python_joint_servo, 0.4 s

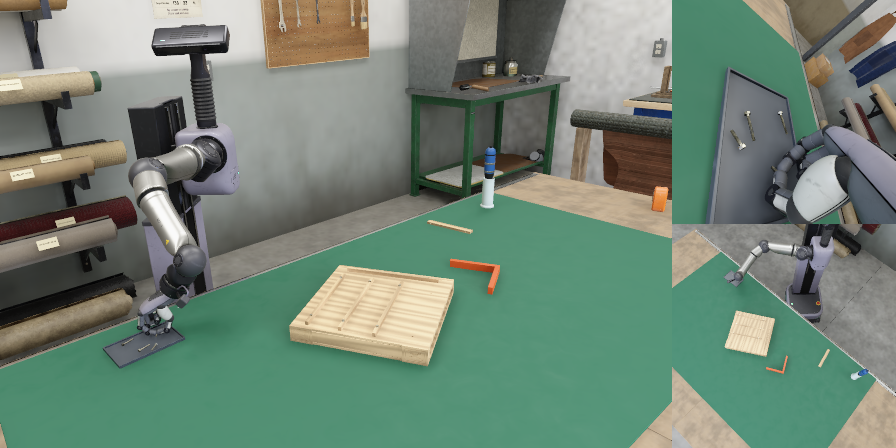R joints 42 105 97 67 -89 -85 136, 111 -666 0, 0 0 -100, -99 -12 -1, 0, tips 15 34 89, 16 45 91, 6 38 53, -8 36 47. Torso joints 662. Base. Camera 648 -1636 654, -11 92 -37, 99 10 -4
arm.servo_j([0.739, 1.837, 1.693, 1.163, -1.555, -1.489, 2.377])
arm.gripper.move(0.000)
arm.move_thumb(0.015, 0.034, 0.089)
arm.move_index(0.016, 0.045, 0.091)
arm.move_middle(0.006, 0.038, 0.053)
arm.move_ring(-0.008, 0.036, 0.047)
torso.move(0.662)
base.move(0.000, 0.000, 0.000)

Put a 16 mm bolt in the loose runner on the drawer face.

arm.servo_j([0.743, 1.845, 1.702, 1.170, -1.560, -1.501, 2.376])
arm.move_thumb(0.015, 0.035, 0.089)
arm.move_index(0.016, 0.044, 0.090)
arm.move_middle(0.006, 0.037, 0.055)
arm.move_ring(-0.008, 0.035, 0.048)
